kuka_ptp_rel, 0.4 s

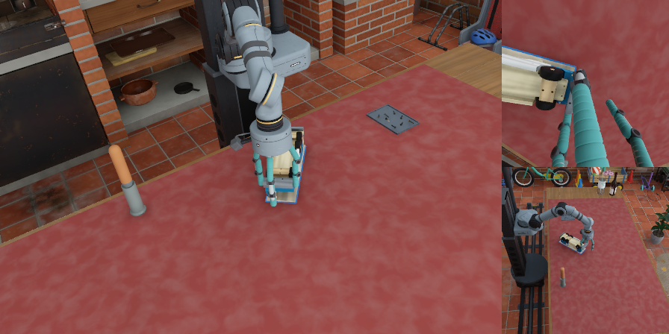R joints 47 -31 45 76 -19 65 -143, 611 -243 81, 4 -4 -100, 93 36 3, 93. Torso joints 674. Base. Camera 1436 -639 906, -72 29 -63, 46 88 -13

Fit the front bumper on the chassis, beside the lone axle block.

PTP_REL {A1 0.10, A2 -0.58, A3 -0.17, A4 1.47, A5 -0.26, A6 -0.82, A7 1.37}
GRIP(85.5)
